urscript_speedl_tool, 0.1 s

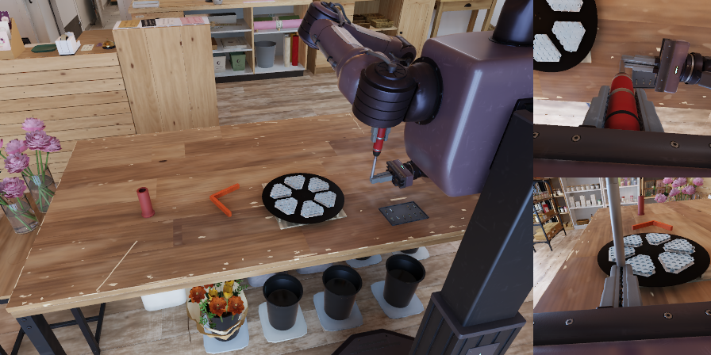R 376 763 1067, -97 13 -19, -20 -1 98, 2. L 366 591 1065, 0 100 0, 98 0 19, 29. Base. Camera 1644, -1 58 82, 100 1 0

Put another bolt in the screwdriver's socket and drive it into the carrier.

speedl(in_tool([0.000, 0.000, 0.000, 0.00, 0.00, 0.00]), a=5) # right
rq_move(254) # right
speedl(in_tool([0.000, 0.000, 0.000, 0.00, 0.00, 0.00]), a=5) # left
rq_move(254) # left
set_base([0.000, 0.000, 0.00])
